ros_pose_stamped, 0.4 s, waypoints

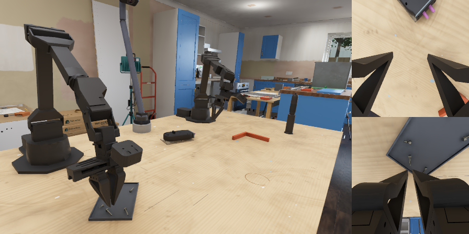R 470 -475 42, 21 0 -98, -1 100 0, 8. L 367 131 123, -10 -27 -96, -40 89 -21, 60. Camera 836 -689 337, -64 74 -23, 75 66 4
right_pose: {position: {x: 0.4699, y: -0.4754, z: 0.0417}, orientation: {x: -0.004, y: 0.995, z: -0.002, w: 0.104}}
right_gripper: {position: 0.0081}
left_pose: {position: {x: 0.3673, y: 0.1314, z: 0.1225}, orientation: {x: 0.199, y: -0.969, z: 0.122, w: 0.078}}
left_gripper: {position: 0.0596}

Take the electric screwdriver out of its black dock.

right_pose: {position: {x: 0.4697, y: -0.4753, z: 0.0415}, orientation: {x: -0.004, y: 0.995, z: -0.001, w: 0.104}}
right_gripper: {position: 0.0084}
left_pose: {position: {x: 0.4168, y: 0.1951, z: 0.1396}, orientation: {x: 0.361, y: -0.902, z: 0.201, w: 0.124}}
